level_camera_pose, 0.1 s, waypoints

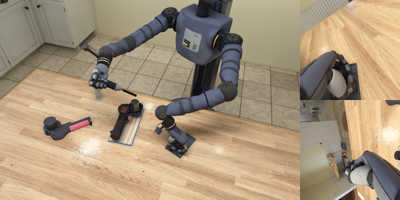R -222 649 752, 29 -29 -91, -53 75 -40, 0, tips 35 65 102, 20 40 67, 6 37 69, -9 30 65, -22 29 64. L 138 1003 654, -8 98 -17, -92 -1 39, 4, tips 17 -33 106, 18 -61 108, 7 -44 74, -10 -41 66, -21 -39 59. Base. Camera 1016, 0 70 71, 100 0 0
R445662438529471409447575460000t500500500i500500500m500500500r500500500l500500500 L534751413492598483408499539004t500500500i500500500m500500500r500500500l500500500 B500500500

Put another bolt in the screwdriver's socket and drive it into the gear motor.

R445662438529472409447575460000t499504497i500505486m500507483r499511491l499511485 L535755413492598483408499538005r500500499l500499499
